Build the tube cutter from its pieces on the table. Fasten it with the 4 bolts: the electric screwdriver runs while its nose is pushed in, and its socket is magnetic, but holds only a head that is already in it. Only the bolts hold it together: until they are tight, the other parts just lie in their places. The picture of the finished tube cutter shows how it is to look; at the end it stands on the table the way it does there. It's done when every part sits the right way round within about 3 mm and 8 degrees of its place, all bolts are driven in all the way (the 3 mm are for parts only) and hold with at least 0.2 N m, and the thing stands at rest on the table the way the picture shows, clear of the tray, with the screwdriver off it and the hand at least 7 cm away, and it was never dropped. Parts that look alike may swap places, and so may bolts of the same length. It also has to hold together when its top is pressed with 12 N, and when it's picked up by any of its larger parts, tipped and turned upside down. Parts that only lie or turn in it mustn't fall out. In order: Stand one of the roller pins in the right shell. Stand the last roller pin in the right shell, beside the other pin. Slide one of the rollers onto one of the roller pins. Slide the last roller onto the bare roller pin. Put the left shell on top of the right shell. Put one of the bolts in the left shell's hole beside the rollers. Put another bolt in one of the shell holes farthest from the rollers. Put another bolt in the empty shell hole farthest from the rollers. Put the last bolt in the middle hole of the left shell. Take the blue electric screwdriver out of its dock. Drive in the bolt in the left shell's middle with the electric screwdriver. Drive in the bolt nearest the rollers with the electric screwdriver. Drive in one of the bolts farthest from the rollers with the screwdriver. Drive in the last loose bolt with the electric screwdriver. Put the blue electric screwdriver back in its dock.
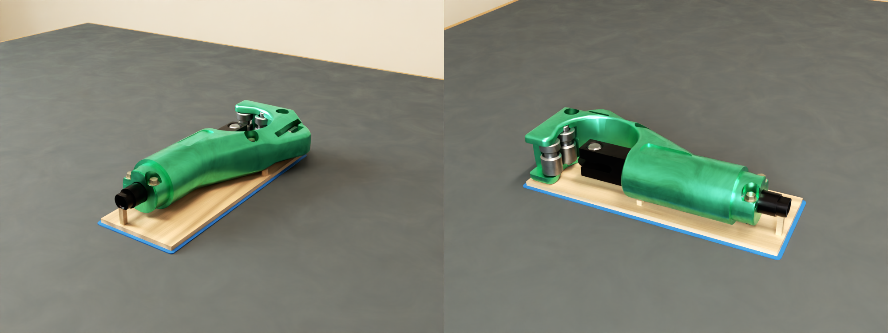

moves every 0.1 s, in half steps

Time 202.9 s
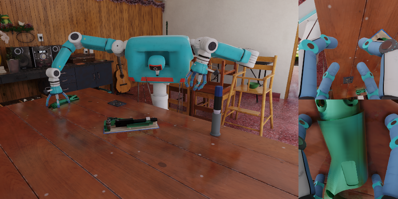C518 R339607593501600500458501591124t500431623i569500623m500568623r431500623e371503634 L556561507472596506507509401045t500529624i530500623m500470623r471500623e633529533

Rt500504500i496500500m500495500r504500500
Rt500503500i496500500m500495500r504500500
Rt500503500i496500500m500495500r504500500
Rt500503500i496500500m500495500r504500500
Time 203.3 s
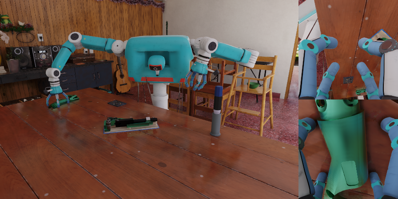C518 R339607593501600500458501591113t500436623i564500623m500562623r436500623e371503634 L556561507472596506507509401045t500529624i530500623m500470623r471500623e633529533

Rt500503500i496500500m500495500r504500500
Rt500503500i496500500m500495500r504500500
Rt500503500i496500500m500495500r504500500
Rt500503500i496500500m500495500r504500500
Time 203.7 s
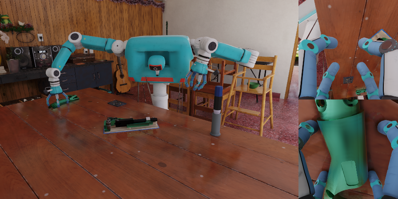C518 R339607593501600500458501591104t500440623i560500623m500557623r441500623e371503634 L556561507472596506507509401045t500529624i530500623m500470623r471500623e633529533

Rt500503500i496500500m500500501r504500500
Rt500503500i496500500m500501500r504500500
Rt500503500i496500500r505500500
Rt500503500i496500500r505500500
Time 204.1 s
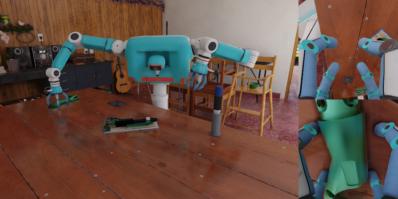C518 R339607593501600500458501591102t500443623i556500623m500558623r443500623e371503634 L556561507472596506507509401045t500529624i530500623m500470623r471500623e633529533

Rt500503500i496500500r505500500
R499498502502500499500t500499500i495500500r505500500
Ri495500500r505500500
Ri495500500r506500500
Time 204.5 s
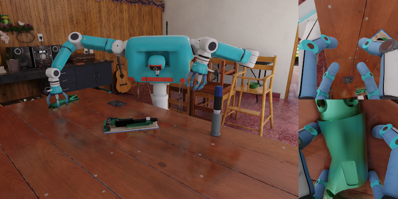C518 R339606593501600500458500591102t500443623i552500623m500558623r446500623e371503634 L556561507472596506507509401045t500529624i530500623m500470623r471500623e633529533

Ri495500500r506500500
R501498502500500500500i495500500
Ri495500500
Ri495500500r506500500
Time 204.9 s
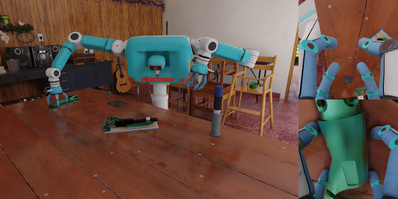C518 R339606593501600500459500591102t500443623i549500623m500558623r447500623e371503634 L556561507472596506507509401045t500529624i530500623m500470623r471500623e633529533

Ri495500500
Ri495500500
Ri495500500r501500500
Ri495500500
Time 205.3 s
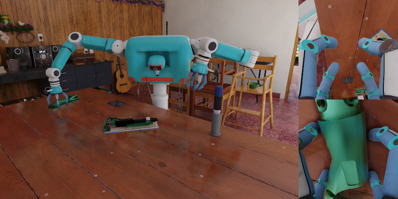C518 R339606593501600500459500591102t500443623i546500623m500558623r447500623e371503634 L556561507472596506507509401045t500529624i530500623m500470623r471500623e633529533

Ri495500500
Ri495500500
Ri495500500
Ri495500500
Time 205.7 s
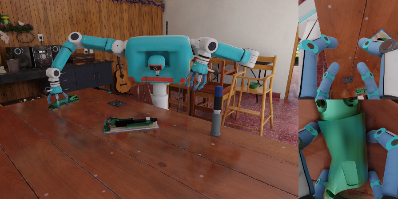C518 R339606593501600500459500591102t500443623i542500623m500558623r447500623e371503634 L556561507472596506507509401045t500529624i530500623m500470623r471500623e633529533

Ri495500500
hold
Ri495500500
hold
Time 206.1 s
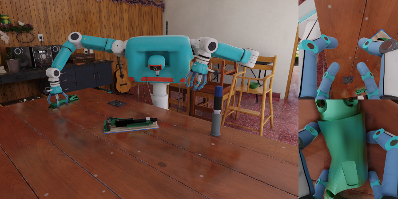C518 R339606593501600500459500591102t500443623i541500623m500558623r446500623e371503634 L556561507472596506507509401045t500529624i530500623m500470623r471500623e633529533

Rt500506500i497500500m500496501r504500501
Rt500511500i490500499m500488501r512500501
Rt500515500i484500497m500482501r519500500
Rt500514500i481500496m500480500r521500499
